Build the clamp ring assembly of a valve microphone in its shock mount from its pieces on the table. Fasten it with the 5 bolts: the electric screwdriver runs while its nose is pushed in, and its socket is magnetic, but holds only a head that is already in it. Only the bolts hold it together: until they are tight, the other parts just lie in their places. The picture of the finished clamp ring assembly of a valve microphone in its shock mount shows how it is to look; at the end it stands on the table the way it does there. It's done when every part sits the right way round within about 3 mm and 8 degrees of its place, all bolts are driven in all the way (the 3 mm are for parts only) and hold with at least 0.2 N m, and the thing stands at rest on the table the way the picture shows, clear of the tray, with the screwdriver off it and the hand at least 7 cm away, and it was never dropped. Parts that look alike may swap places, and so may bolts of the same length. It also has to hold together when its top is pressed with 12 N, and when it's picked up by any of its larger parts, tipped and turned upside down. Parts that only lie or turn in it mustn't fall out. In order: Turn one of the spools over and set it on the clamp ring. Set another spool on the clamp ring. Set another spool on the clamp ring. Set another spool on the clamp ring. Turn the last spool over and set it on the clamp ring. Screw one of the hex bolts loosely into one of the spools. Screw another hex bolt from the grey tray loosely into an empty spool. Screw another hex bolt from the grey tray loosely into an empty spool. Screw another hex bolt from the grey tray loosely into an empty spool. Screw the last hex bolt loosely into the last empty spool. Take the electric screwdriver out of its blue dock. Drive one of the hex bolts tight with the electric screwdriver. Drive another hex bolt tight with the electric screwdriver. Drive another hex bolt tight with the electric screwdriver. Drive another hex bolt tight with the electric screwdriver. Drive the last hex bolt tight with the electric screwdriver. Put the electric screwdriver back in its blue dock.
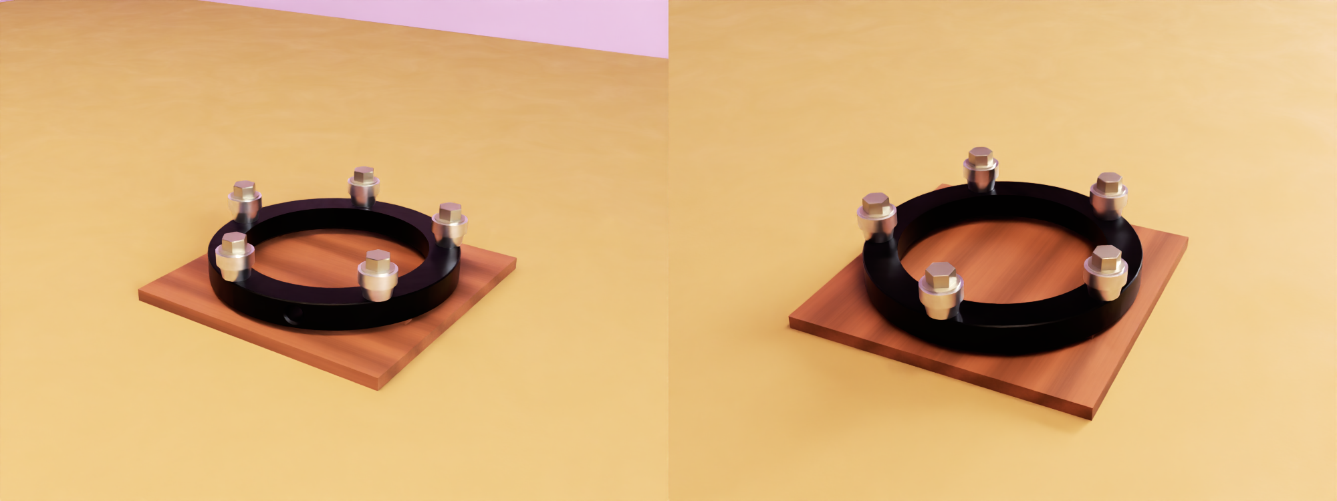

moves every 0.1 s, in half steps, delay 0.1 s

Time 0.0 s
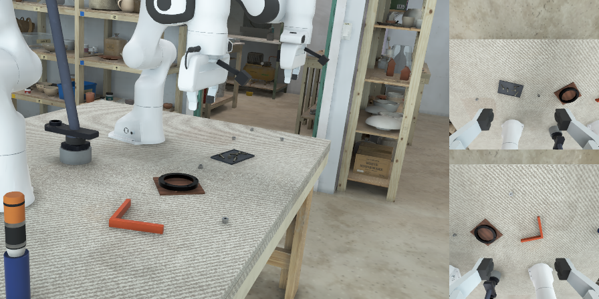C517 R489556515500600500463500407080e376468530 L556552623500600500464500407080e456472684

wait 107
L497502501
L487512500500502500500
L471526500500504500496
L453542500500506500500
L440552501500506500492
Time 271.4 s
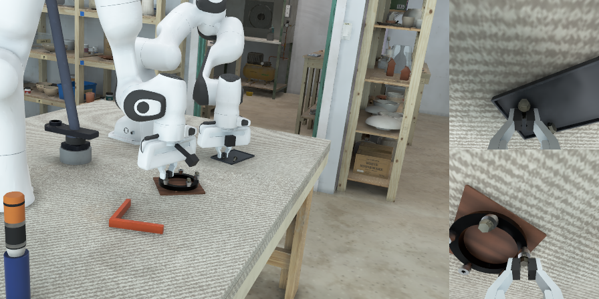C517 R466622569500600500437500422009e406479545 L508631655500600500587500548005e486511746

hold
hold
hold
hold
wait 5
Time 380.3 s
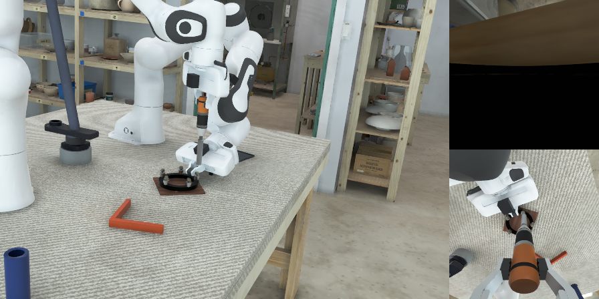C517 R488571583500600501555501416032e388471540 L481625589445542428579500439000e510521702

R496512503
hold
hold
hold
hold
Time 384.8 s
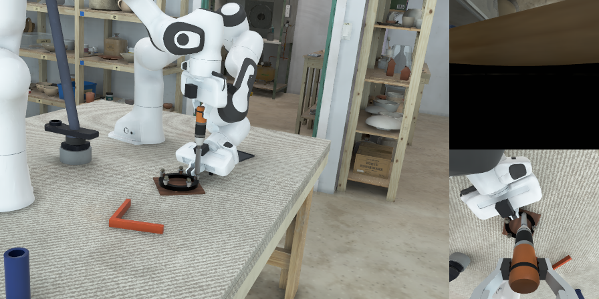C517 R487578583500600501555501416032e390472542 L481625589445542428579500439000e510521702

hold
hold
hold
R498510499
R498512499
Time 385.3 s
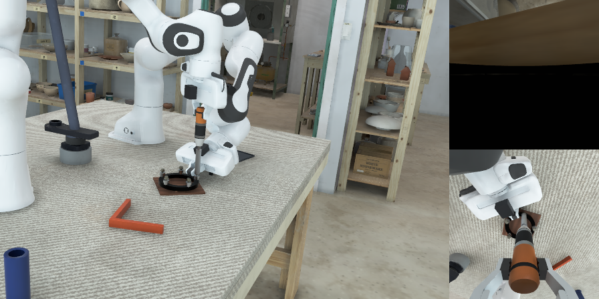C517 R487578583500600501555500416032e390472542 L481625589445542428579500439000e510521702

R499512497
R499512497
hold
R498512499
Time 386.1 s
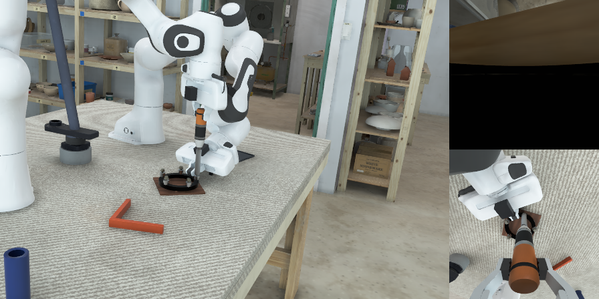C517 R488579583500600501555501416032e391472542 L481625589445542428579500439000e510521702

hold
R496514498
hold
hold
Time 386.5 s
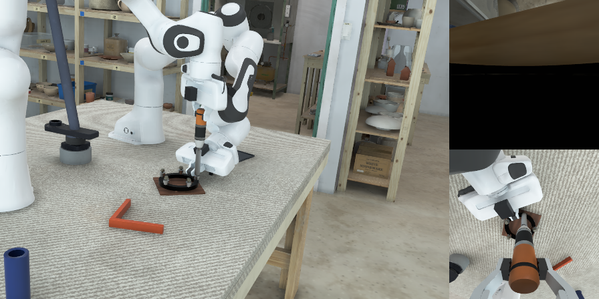C517 R487579583500600501555501416032e391472542 L481625589445542428579500439000e510521702

hold
R499514497
hold
hold
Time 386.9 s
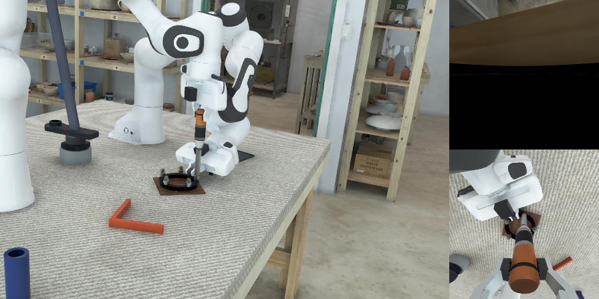C517 R487580583500600501555500416032e391472542 L481625589445542428579500439000e510521702

R496514498
hold
R496514498
hold
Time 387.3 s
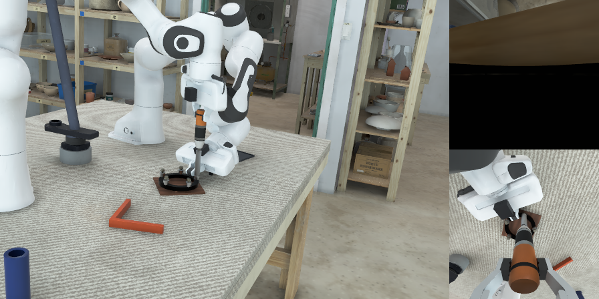C517 R487580583500600501555501416032e391472542 L481625589445542428579500439000e510521702

hold
hold
R499514497
hold
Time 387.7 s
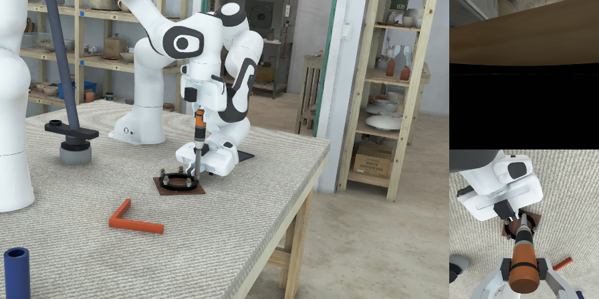C517 R487580583500600501555500416032e391472543 L481625589445542428579500439000e510521702

R497514496
hold
hold
hold
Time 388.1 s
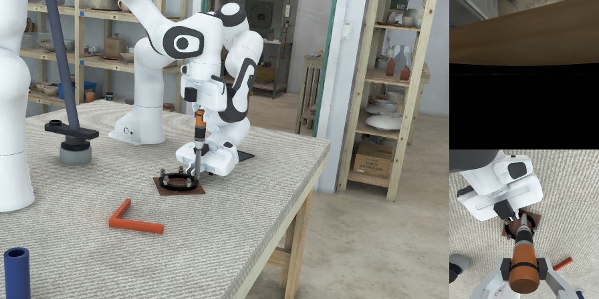C517 R487580583500600501555501416032e391472542 L481625589445542428579500439000e510521702

hold
hold
Re511502490
hold
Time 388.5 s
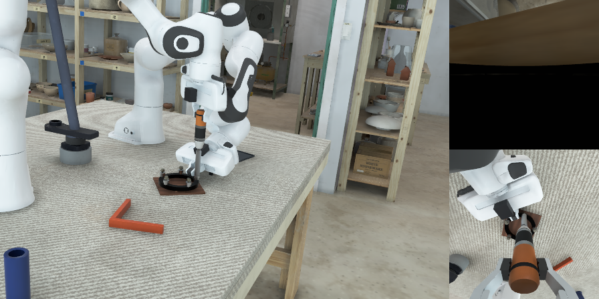C517 R487580583500600501555501416032e391472543 L481625589445542428579500439000e510521702

R497512496
R496504498
R497492496
R499484497
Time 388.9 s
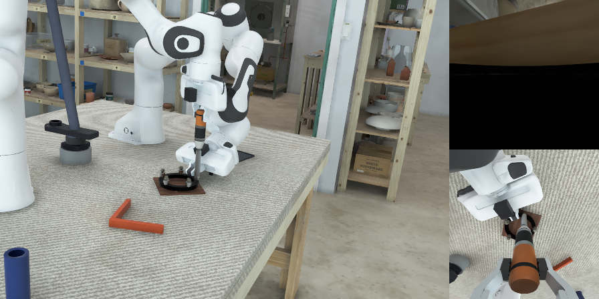C517 R487580583500600501555500416032e392472541 L481625589445542428579500439000e510521702

R497478492
R491470476
R487474456
R484488444
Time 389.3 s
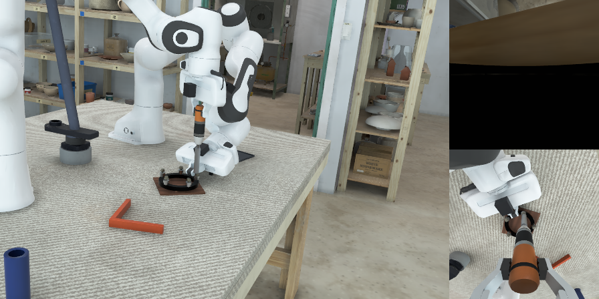C517 R486576581500600500555500416032e389471539 L481625589445542428579500439000e510521702

R482498443
R485500451
R489500466
R494500484
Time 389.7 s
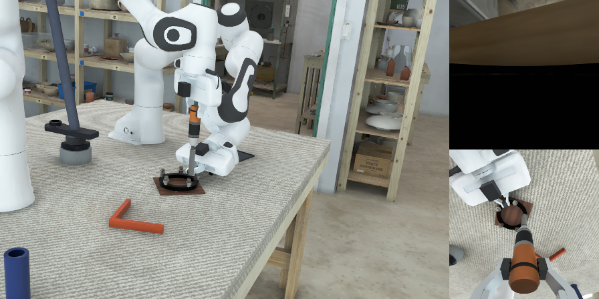C517 R483575570500600501555501416032e383469536 L481625589445542428579500439000e510521702

L501510503
hold
hold
R500498500 L500508500
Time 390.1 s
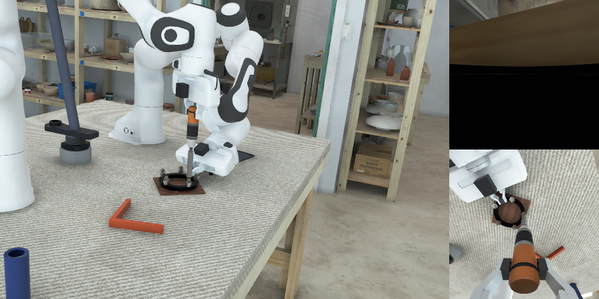C517 R482575568500600500555500416032e382469535 L481625589445542428579500439000e510521702

hold
hold
hold
hold
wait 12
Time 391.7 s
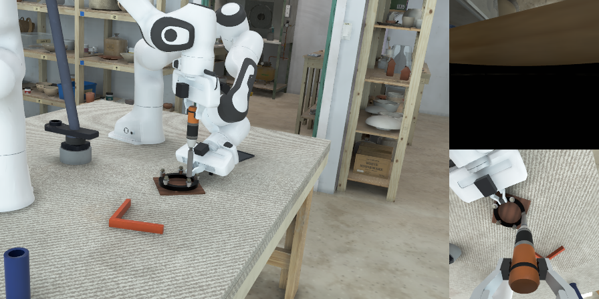C517 R482575568500600500555500416032e382469535 L481625589445542428579500439000e510521702

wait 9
R501504503
R501508503
R499512502
R498512499
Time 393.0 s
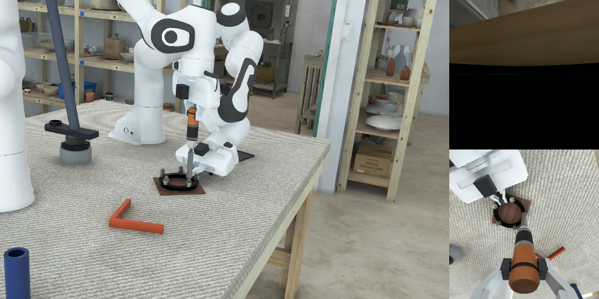C517 R482576568500600500555500416032e383469536 L481625589445542428579500439000e510521702

R498512499
R496514498
hold
hold
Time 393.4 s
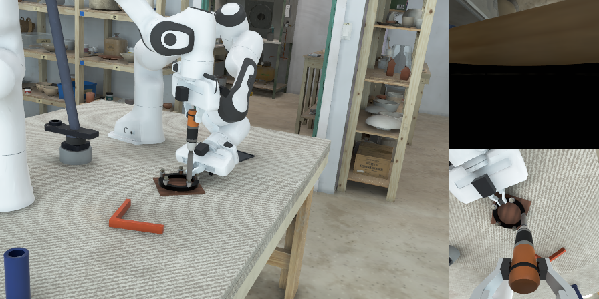C517 R482577568500600500555500416032e383469536 L481625589445542428579500439000e510521702

R498510499
hold
hold
R498510499
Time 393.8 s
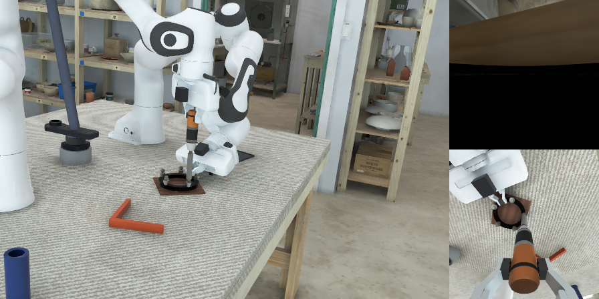C517 R482578568500600501555500416032e383469536 L481625589445542428579500439000e510521702

hold
hold
R498510499
hold
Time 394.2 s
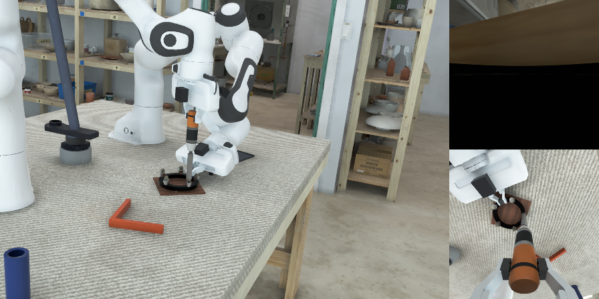C517 R482578568500600501555500416032e383469536 L481625589445542428579500439000e510521702

R498510499
hold
hold
hold
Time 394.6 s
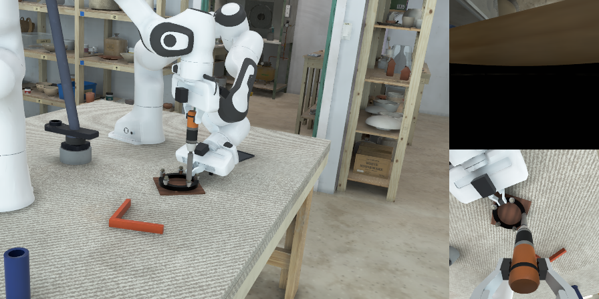C517 R482578568500600500555500416032e383469536 L481625589445542428579500439000e510521702

hold
hold
R498510499
R498512499
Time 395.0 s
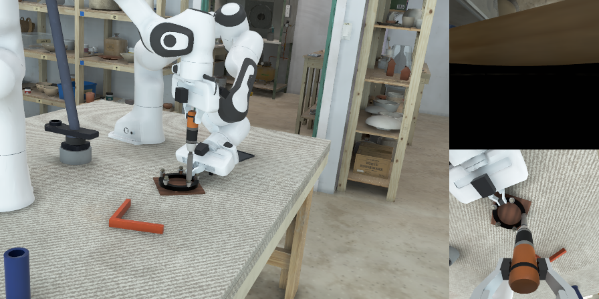C517 R482578568500600501555500416032e383469536 L481625589445542428579500439000e510521702

R498514499
hold
hold
hold
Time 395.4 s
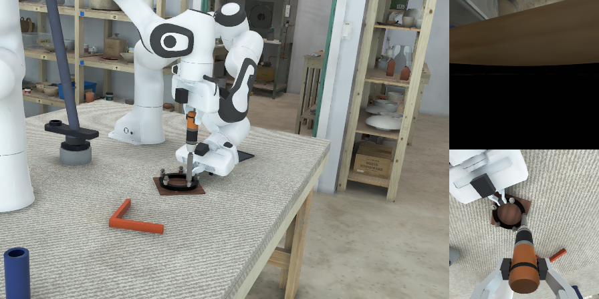C517 R482579568500600500555500416032e384469536 L481625589445542428579500439000e510521702

R498512499
hold
R496514498
hold
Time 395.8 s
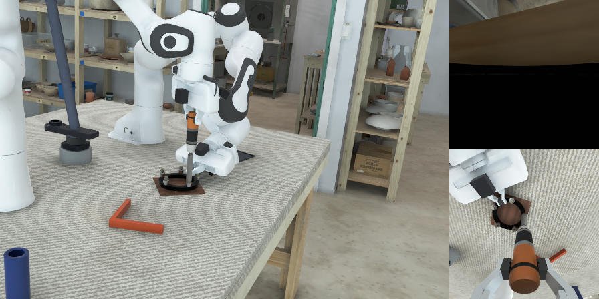C517 R482579568500600501555500416031e384469536 L481625589445542428579500439000e510521702

R498508499
R498508499
R498512499
hold
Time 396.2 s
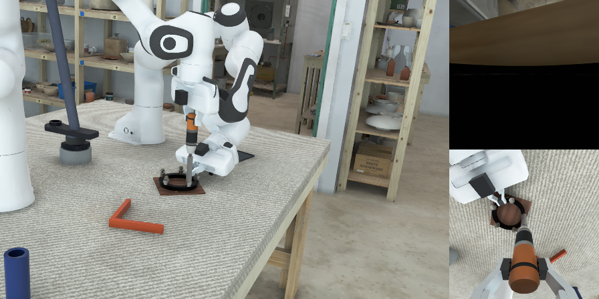C517 R482580568500600500555500417032e384469536 L481625589445542428579500439000e510521702

R498512499
hold
R496512498
R496514498
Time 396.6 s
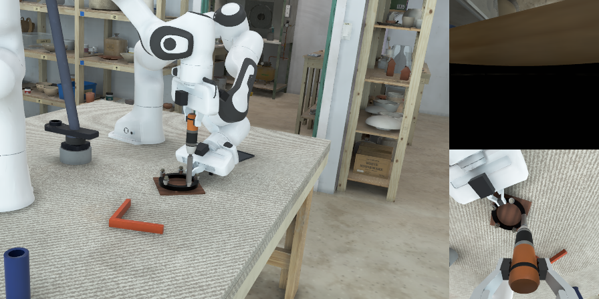C517 R482580568500600500555500416032e385469536 L481625589445542428579500439000e510521702

hold
hold
L501510503
hold
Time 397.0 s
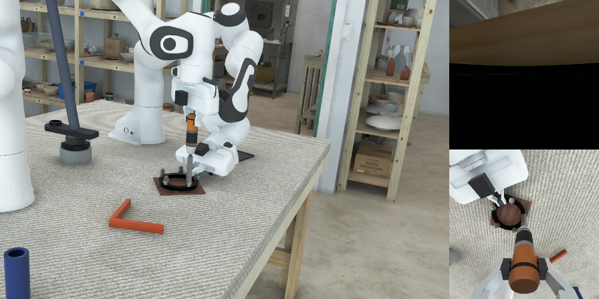C517 R482580568500600500555500416032e385469536 L481625589445542428579500439000e510521702

hold
hold
L500508500
hold
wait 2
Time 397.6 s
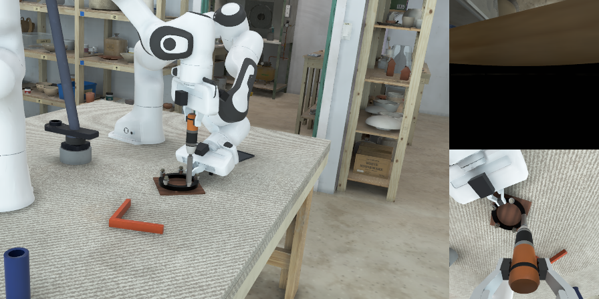C517 R482580568500600500555500416032e385469536 L481625589445542428579500439000e510521702

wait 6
R496508498
R496500498
R498490499
R498482499
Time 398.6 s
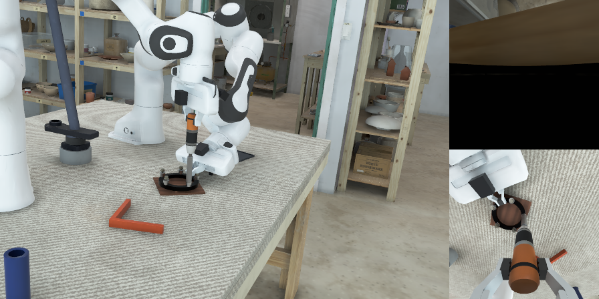C517 R482580568501600500555500416032e384469536 L481625589445542428579500439000e510521702

R485474499
R467468500
R451478501
R442492501
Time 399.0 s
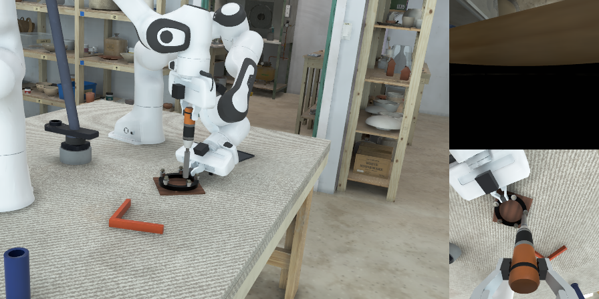C517 R479575568500600501555500416032e379468535 L481625589445542428579500439000e510521702

R444500502
R454502503 L502510501
R472500502
hold
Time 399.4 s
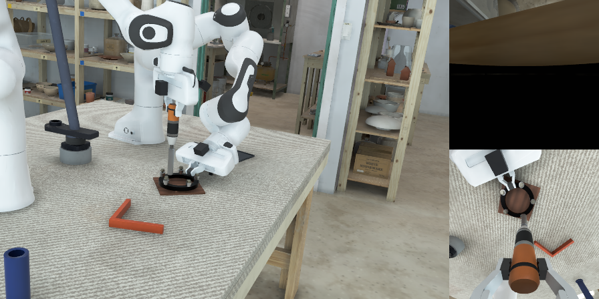C517 R467575568500600500555500416032e369467532 L481625589445542428579500439000e510521702

R498498499 L501508503
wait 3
L500510500
hold
hold
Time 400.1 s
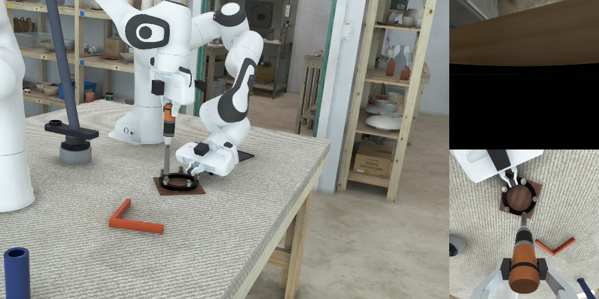C517 R466575569500600500555500416032e368467532 L481625589445542428579500439000e510521702

hold
L501508503
hold
L500508500
L500508500
hold
hold
hold
L500510500
hold
hold
hold
L501508503
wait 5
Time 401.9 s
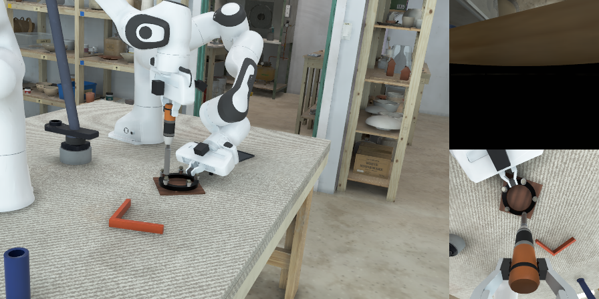C517 R466575568500600500555500416032e368467532 L481625589445542428579500439000e509521702

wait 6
R500502500
R503508499
R503512499
R500512500
